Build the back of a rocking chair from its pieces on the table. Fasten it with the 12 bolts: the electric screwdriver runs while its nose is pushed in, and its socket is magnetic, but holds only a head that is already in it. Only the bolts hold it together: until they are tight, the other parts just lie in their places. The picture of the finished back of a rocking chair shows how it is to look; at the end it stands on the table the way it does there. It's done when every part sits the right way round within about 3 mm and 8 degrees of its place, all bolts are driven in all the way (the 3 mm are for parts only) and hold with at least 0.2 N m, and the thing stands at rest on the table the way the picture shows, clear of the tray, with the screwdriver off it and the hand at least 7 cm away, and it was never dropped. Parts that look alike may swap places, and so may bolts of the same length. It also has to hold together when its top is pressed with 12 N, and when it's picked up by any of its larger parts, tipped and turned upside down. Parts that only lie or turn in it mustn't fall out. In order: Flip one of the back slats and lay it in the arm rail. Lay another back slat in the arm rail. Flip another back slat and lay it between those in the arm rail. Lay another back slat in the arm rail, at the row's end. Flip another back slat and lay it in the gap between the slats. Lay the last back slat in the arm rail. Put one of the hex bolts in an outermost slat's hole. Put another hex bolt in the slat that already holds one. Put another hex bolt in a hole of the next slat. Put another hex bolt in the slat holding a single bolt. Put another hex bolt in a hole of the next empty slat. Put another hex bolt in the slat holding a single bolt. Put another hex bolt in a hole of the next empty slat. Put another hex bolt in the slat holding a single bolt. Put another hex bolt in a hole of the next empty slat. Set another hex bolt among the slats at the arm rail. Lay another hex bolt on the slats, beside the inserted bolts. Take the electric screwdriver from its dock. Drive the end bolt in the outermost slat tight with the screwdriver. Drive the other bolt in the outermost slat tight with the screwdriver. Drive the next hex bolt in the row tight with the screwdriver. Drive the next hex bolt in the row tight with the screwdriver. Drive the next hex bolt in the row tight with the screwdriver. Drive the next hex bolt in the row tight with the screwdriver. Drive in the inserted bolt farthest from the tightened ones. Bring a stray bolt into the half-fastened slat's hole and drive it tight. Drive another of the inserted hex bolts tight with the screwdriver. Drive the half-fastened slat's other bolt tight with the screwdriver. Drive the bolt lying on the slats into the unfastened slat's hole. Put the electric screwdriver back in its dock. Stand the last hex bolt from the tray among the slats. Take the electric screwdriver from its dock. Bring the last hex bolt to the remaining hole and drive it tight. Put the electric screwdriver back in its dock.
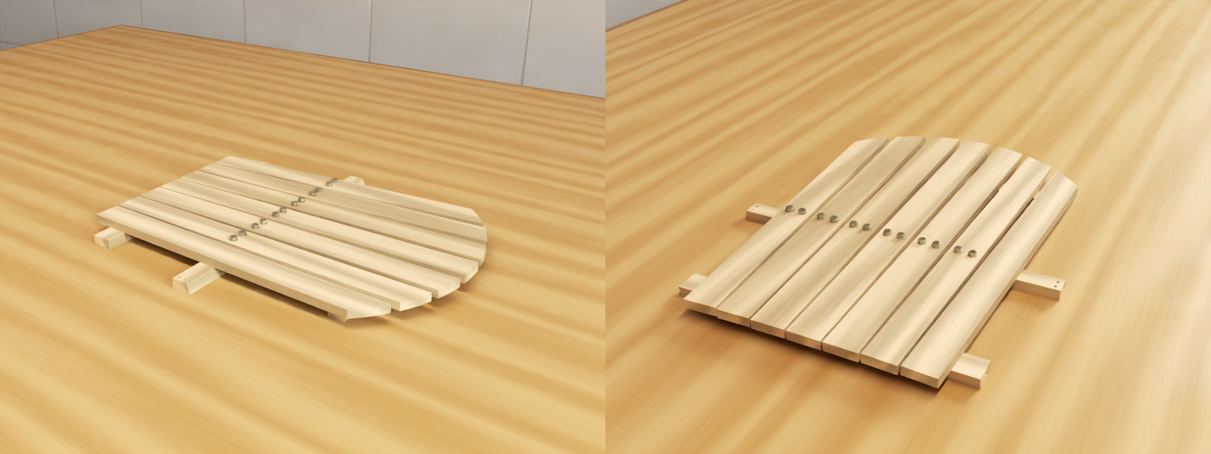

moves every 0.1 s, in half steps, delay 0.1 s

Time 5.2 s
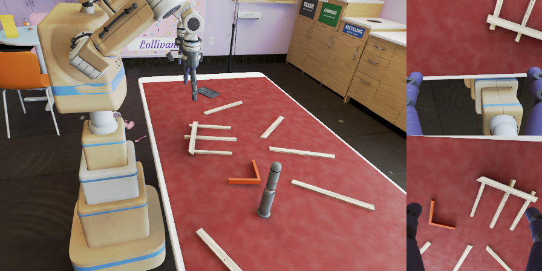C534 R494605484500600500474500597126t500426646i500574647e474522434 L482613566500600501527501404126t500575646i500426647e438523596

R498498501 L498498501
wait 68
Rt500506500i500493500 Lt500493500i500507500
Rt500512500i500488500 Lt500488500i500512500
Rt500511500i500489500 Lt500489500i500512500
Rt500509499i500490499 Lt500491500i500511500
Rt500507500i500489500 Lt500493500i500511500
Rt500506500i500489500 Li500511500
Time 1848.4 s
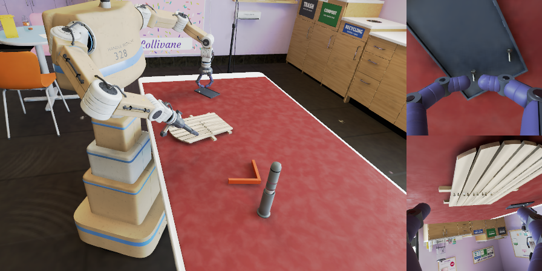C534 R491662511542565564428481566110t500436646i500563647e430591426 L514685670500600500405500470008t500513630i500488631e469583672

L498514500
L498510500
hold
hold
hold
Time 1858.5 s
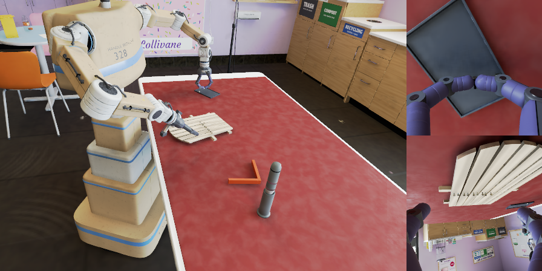C534 R491662511542565564428481566110t500436646i500563647e430591426 L514682659507599490405503468001t500509630i500492631e465582675

L493494461485498492500
L493492461485498492500
L494492459487498493500
L494494457487498493500
L496492460485498492500
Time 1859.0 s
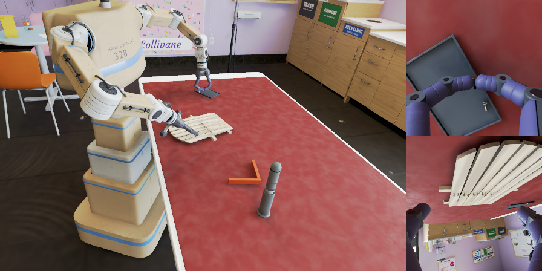C534 R491662511542565564428481566110t500436646i500563647e430591426 L513681648513597478406505465001t500509630i500492631e461582678

L493492461485498492500
L494494459485498492500
L494494459485498492500
L494494459485498494500
L494494459485498494500e500498500
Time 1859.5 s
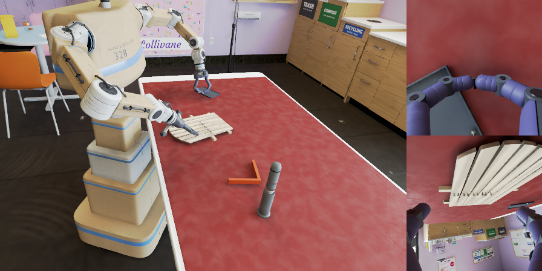C534 R491662511542565564428481566110t500436646i500563647e430591426 L512680638520592466407507463001t500509630i500492631e458582679

L494494459487498493500
L496492460487498493500
L494492459485498492500
L496492458485498492500
L494492457485498492500
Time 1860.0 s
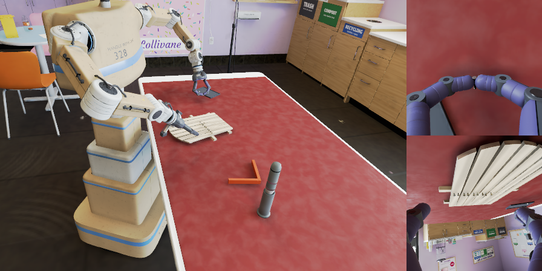C534 R491662511542565564428481566110t500436646i500563647e430591426 L511679627526586456409507460001t500509630i500492631e457582680

L494492457485498494500
L494492457485498494500
L496492458485498492500
L494492459487498493500
L493492461487498493500
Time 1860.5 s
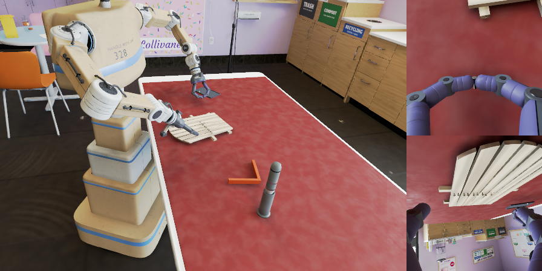C534 R491662511542565564428481566110t500436646i500563647e430591426 L511678615532578446410507457001t500509630i500492631e457584679

L496492460485498492500
L494494459485498494500
L494494457485498494500
L494494459487498493500
L496494458485498492500
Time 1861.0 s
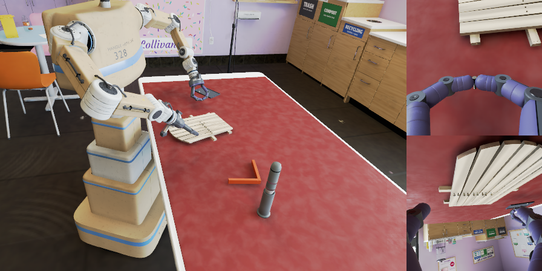C534 R491662511542565564428481566110t500436646i500563647e430591426 L510677606536570438411507455001t500509630i500492631e457588678

L496494460485498494500
L494494457485500494500
L494492457487500493500
L492494459487498493500e510522484
L494494459485498494500
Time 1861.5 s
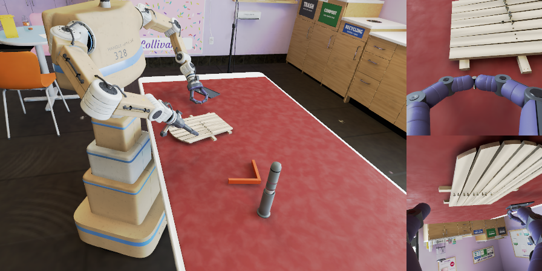C534 R491662511542565564428481566110t500436646i500563647e430591426 L509676593541558430412506453001t500509630i500492631e458594676

L496492458485498494500
L494494457485498494500
L494494459487498493500
L496494460487500493500
L494494457485500494500
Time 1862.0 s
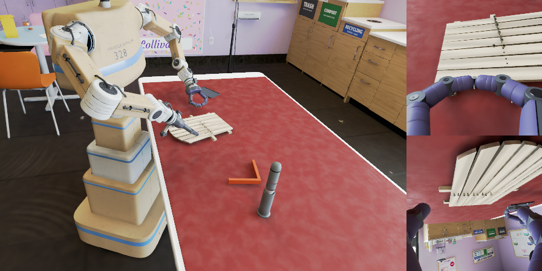C534 R491662511542565564428481566110t500436646i500563647e430591426 L508675582545546424413504451001t500509630i500492631e460600671

L494494457485498494500
L494496459485498494500
L495496462487498495500
L496496460487500495500
L496494458485500492500
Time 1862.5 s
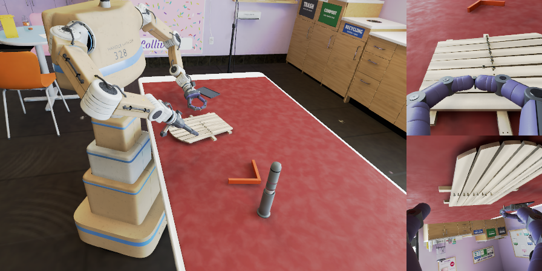C534 R491662511542565564428481566110t500436646i500563647e430591426 L508674572547535419413502450001t500509630i500492631e460609665

L496494458485498492500
L494496459487498495500
L495498462487500495500e504530466
L496500466489500495500
L497506472491498496500
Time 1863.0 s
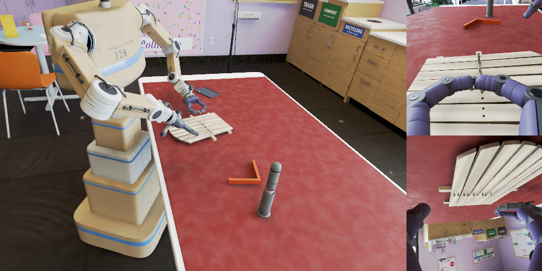C534 R491662511542565564428481566110t500436646i500563647e430591426 L507673561549522416414501450001t500509630i500492631e459618657

L496512484
L496520493498500500500
L498522500
L500522502
L500516502
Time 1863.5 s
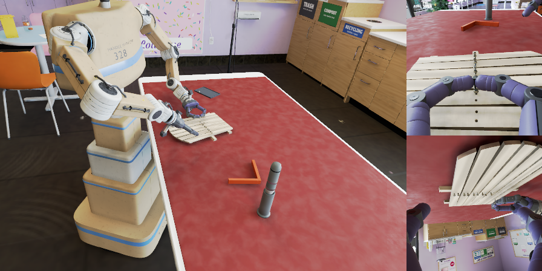C534 R491662511542565564428481566110t500436646i500563647e430591426 L507678557550517415414500449001t500509630i500492631e458623652

L498510501
L498504500
hold
L498498500
hold
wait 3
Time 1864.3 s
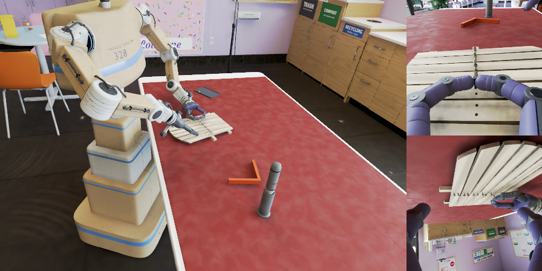C534 R491662511542565564428481566110t500436646i500563647e430591426 L507680557550517415414500449001t500509630i500492631e457625650

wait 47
L498498500
L496504499
L492510498
hold
hold
hold
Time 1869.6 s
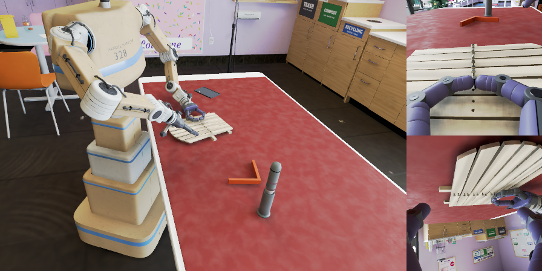C534 R491662511542565564428481566110t500436646i500563647e430591426 L506682557550517415414500449001t500509630i500492631e456626649

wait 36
L500500500
hold
hold
hold
hold
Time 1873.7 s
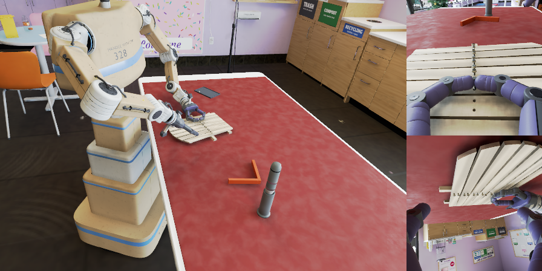C534 R491662511542565564428481566110t500436646i500563647e430591426 L507682557550517415414500449000t500509630i500492631e456626648

hold
hold
hold
hold
hold
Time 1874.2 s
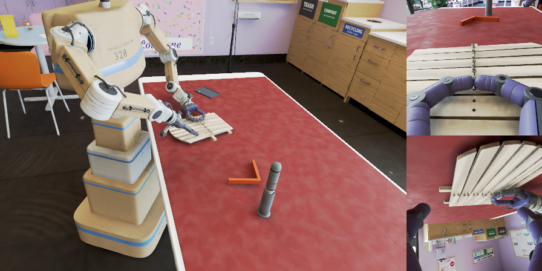C534 R491662511542565564428481566110t500436646i500563647e430591426 L507682557550517415414500449000t500509630i500492631e456626648

hold
hold
hold
hold
hold
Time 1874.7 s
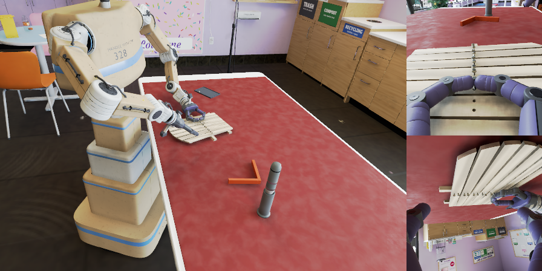C534 R491662511542565564428481566110t500436646i500563647e430591426 L507682557550517415414500449000t500509630i500492631e456626648

hold
hold
hold
L498500501
L498502501
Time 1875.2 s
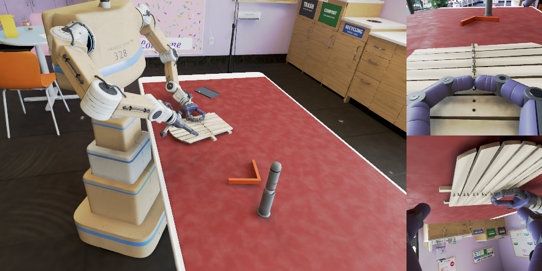C534 R491662511542565564428481566110t500436646i500563647e430591426 L507682557550517415414500449000t500509630i500492631e456626648

Li500507496
hold
L498498500t500499500i500504499
hold
Lt500498499i500504498
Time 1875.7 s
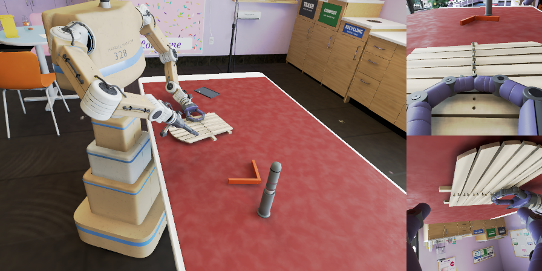C534 R491662511542565564428481566110t500436646i500563647e430591426 L507683557550517415414500449000t500507629i500495630e456626648

hold
hold
Lt500497499
hold
hold
Li500505497
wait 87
L498496500
L498494500
L492490498
L484488496
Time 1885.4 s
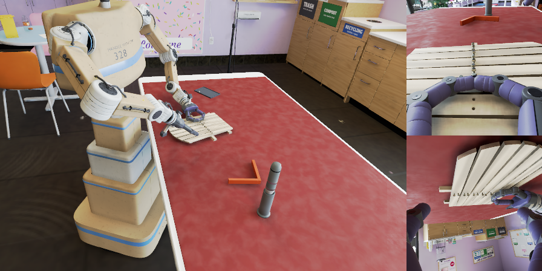C534 R491662511542565564428481566110t500436646i500563647e430591426 L506683557550517415414500449000t500506630i500495630e456626648

L477492494
L471496491
L468498488
L468498490
L469500490
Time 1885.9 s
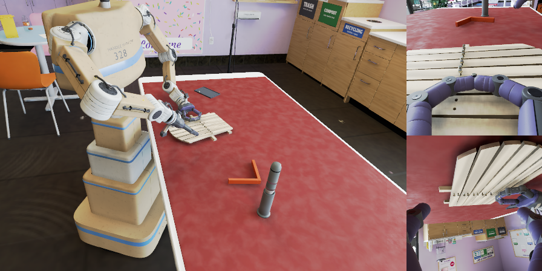C534 R491662511542565564428481566110t500436646i500563647e430591426 L501682555550517415414500449000t500506630i500495630e454627649

L477502494
L484504496
L492504498
hold
L498498500
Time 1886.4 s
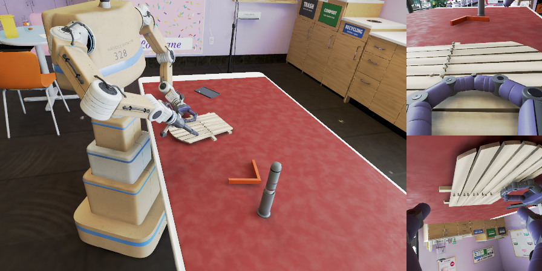C534 R491662511542565564428481566110t500436646i500563647e430591426 L496683554550517415414500449000t500506630i500495630e452628649

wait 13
L498500501
hold
L500500500
hold
hold
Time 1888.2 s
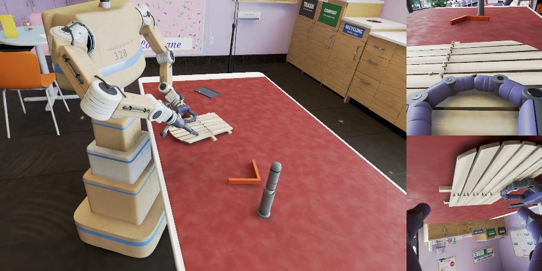C534 R491662511542565564428481566110t500436646i500563647e430591426 L496683553550517415414500449000t500506630i500495630e452628648

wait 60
L498500500
L500502500
L500500500
hold
hold
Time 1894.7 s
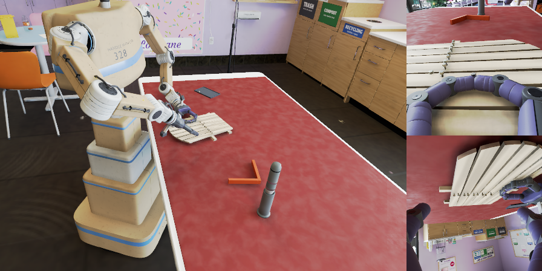C534 R491662511542565564428481566110t500436646i500563647e430591426 L496684553550517415414500449000t500506629i500496630e452629648

Lt500497498i500505497
Li500505497
hold
hold
hold
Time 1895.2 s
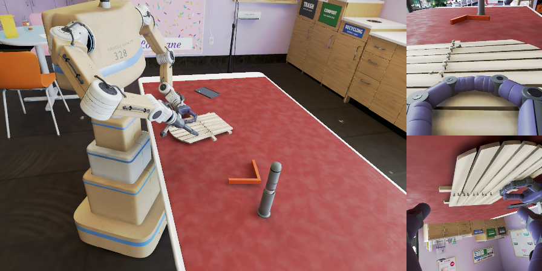C534 R491662511542565564428481566110t500436646i500563647e430591426 L496684553550517415414500449000t500506629i500496629e452629648

hold
hold
hold
hold
hold
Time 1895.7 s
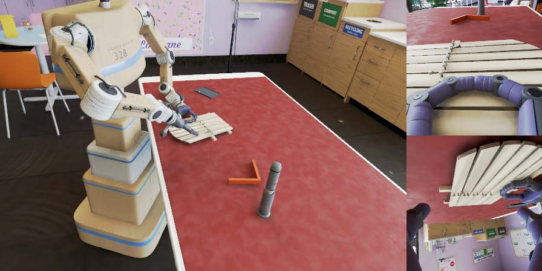C534 R491662511542565564428481566110t500436646i500563647e430591426 L496684553550517415414500449000t500506629i500496629e452629648

hold
hold
hold
hold
hold
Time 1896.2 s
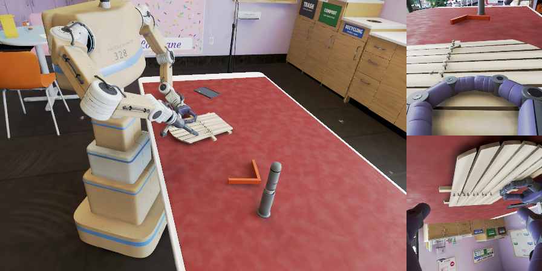C534 R491662511542565564428481566110t500436646i500563647e430591426 L496684553550517415414500449000t500506629i500496629e452629648

hold
hold
hold
hold
hold
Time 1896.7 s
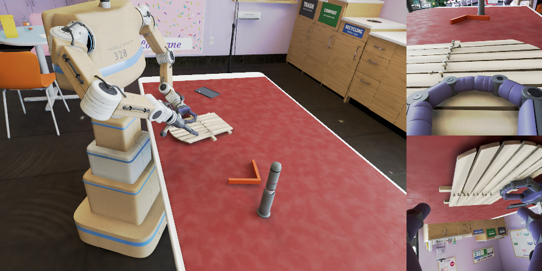C534 R491662511542565564428481566110t500436646i500563647e430591426 L496684553550517415414500449000t500506629i500496629e452629648

hold
hold
hold
hold
hold
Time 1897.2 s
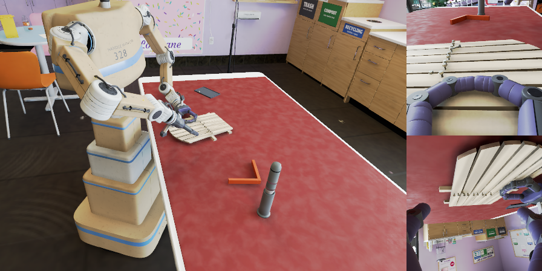C534 R491662511542565564428481566110t500436646i500563647e430591426 L496684553550517415414500449000t500506629i500496629e452629648

hold
hold
hold
hold
hold
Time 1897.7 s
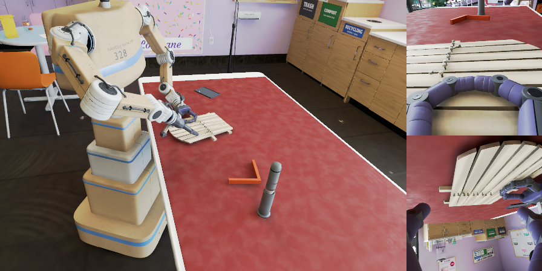C534 R491662511542565564428481566110t500436646i500563647e430591426 L496684553550517415414500449000t500506629i500496629e452629648

hold
hold
hold
hold
hold
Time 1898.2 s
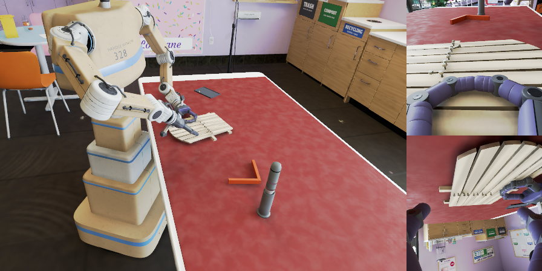C534 R491662511542565564428481566110t500436646i500563647e430591426 L496684553550517415414500449000t500506629i500496629e452629648

hold
hold
hold
hold
hold
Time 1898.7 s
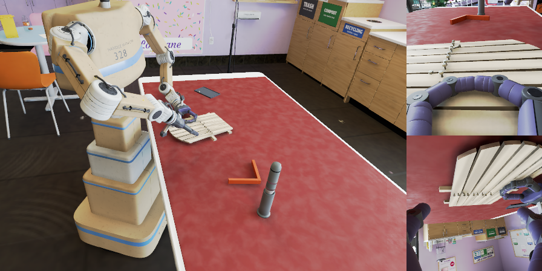C534 R491662511542565564428481566110t500436646i500563647e430591426 L496684553550517415414500449000t500506629i500496629e452629648

hold
hold
hold
hold
hold
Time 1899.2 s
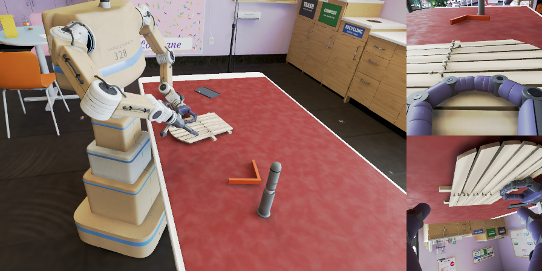C534 R491662511542565564428481566110t500436646i500563647e430591426 L496684553550517415414500449000t500506629i500496629e452629648

hold
hold
hold
hold
hold
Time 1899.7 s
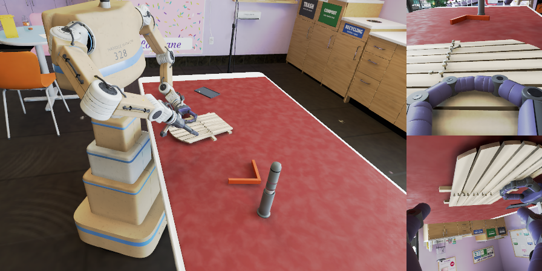C534 R491662511542565564428481566110t500436646i500563647e430591426 L496684553550517415414500449000t500506629i500496629e452629648

hold
hold
hold
hold
hold
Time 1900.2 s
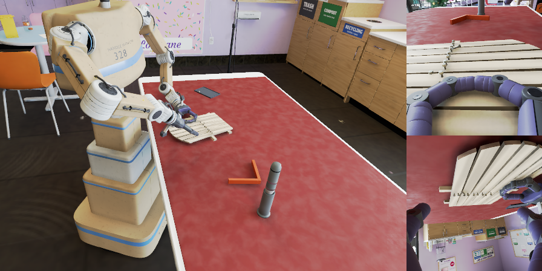C534 R491662511542565564428481566110t500436646i500563647e430591426 L496684553550517415414500449000t500506629i500496629e452629648

hold
hold
hold
hold
hold
hold
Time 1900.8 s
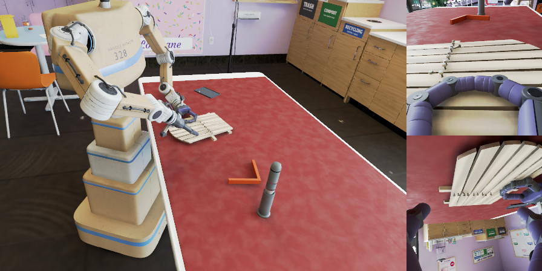C534 R491662511542565564428481566110t500436646i500563647e430591426 L496684553550517415414500449000t500506629i500496629e452629648

hold
hold
hold
hold
hold
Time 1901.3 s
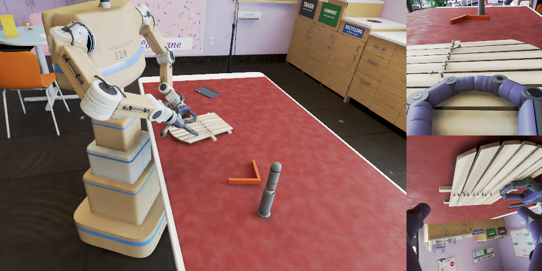C534 R491662511542565564428481566110t500436646i500563647e430591426 L496684553550517415414500449000t500506629i500496629e452629648

hold
hold
hold
hold
hold
